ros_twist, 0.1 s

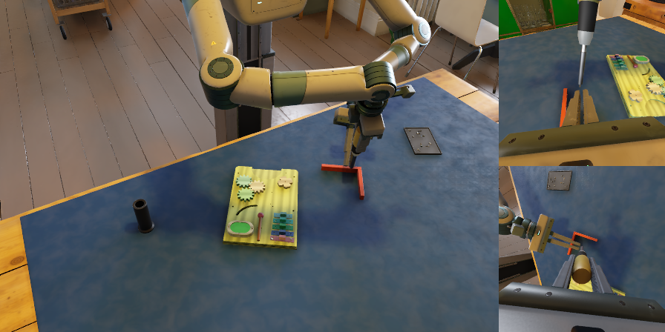R 600 -10 1011, -25 23 -94, 86 -40 -33, 35. L 534 40 852, 58 -50 -64, -52 -84 18, 8. Base. Camera 1207 -673 1736, -64 34 -69, 47 88 0

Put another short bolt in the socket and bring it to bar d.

right_twist: {linear: {x: 0.005, y: -0.013, z: -0.007}, angular: {x: 0.00, y: 0.00, z: 0.00}}
right_gripper: {position: 0.000}
left_twist: {linear: {x: -0.006, y: -0.015, z: 0.003}, angular: {x: 0.00, y: 0.01, z: 0.04}}
left_gripper: {position: 0.009}
cmd_vel: {linear: {x: 0.000, y: 0.000}, angular: {z: 0.00}}
